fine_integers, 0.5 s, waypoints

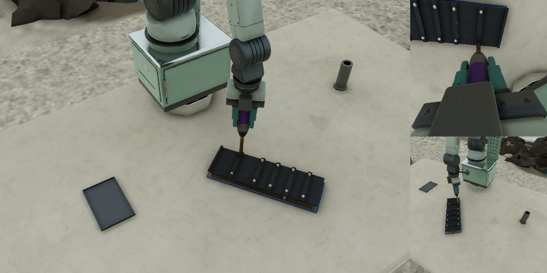R 349 -11 166, 0 0 -100, -63 -77 0, 33. Camera 944 -500 898, -59 36 -72, 53 85 -1
34893,-1062,16602,29577,-10566,-4,3334

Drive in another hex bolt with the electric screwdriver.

34830,-1112,16246,29563,-10573,-69,27
